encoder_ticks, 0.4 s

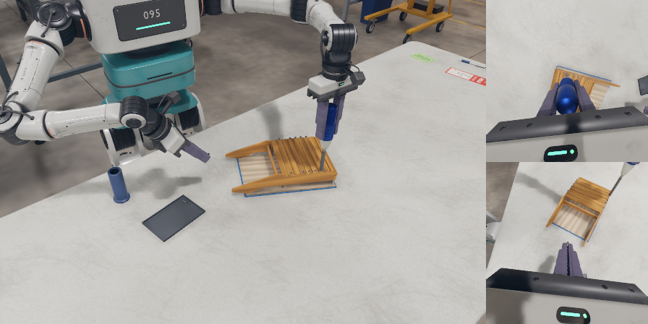R joints 55 38 -66 107 -96 64 -32, 424 2 123, 0 64 -77, 100 0 0, 2. L joints 92 37 -87 64 -91 94 -151, 588 297 202, 1 0 -100, 3 -100 0, 37. Torso joints 360. Base. Camera 1227 -339 809, -67 39 -63, 51 86 0
2677,2475,1300,3264,959,2777,1689,2,3097,2473,1059,2777,1014,3117,326,37,360,0,0,2048

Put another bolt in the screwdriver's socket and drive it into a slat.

2677,2474,1300,3262,960,2777,1689,0,3095,2470,1058,2772,1015,3117,330,27,360,0,0,2048
